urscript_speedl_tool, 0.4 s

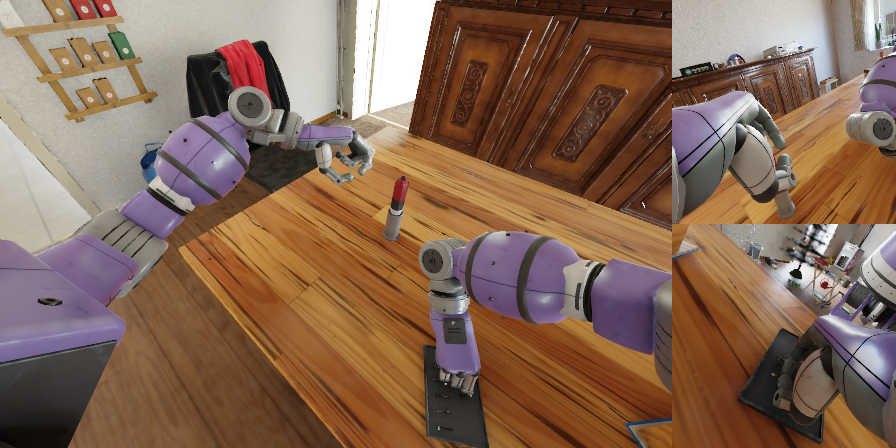R 227 544 146, 18 97 -14, -13 -12 -98, 0, tips 18 39 105, 19 52 107, 7 44 68, -10 42 61. L 42 306 422, 50 83 -25, -85 42 -31, 2, tips 18 -34 106, 18 -59 108, 6 -43 74, -10 -40 66. Base. Head 28 46. Camera 554, 0 72 70, 100 0 0

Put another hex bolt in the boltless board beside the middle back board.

speedl(in_tool([0.013, 0.008, -0.064, 0.00, 0.00, 0.00]), a=5) # right
rq_move(255) # right
set_thumb([0.000, 0.000, 0.000]) # right
set_index([0.000, 0.000, 0.000]) # right
set_middle([0.000, 0.000, 0.005]) # right
set_ring([0.000, -0.002, 0.000]) # right
speedl(in_tool([0.000, 0.000, 0.000, 0.00, 0.00, 0.00]), a=5) # left
rq_move(250) # left
set_thumb([0.000, 0.000, 0.000]) # left
set_index([0.000, 0.000, 0.000]) # left
set_middle([0.000, 0.000, 0.000]) # left
set_ring([0.000, 0.000, 0.000]) # left
set_base([0.000, 0.000, 0.000])
set_head([0.00, 0.00])
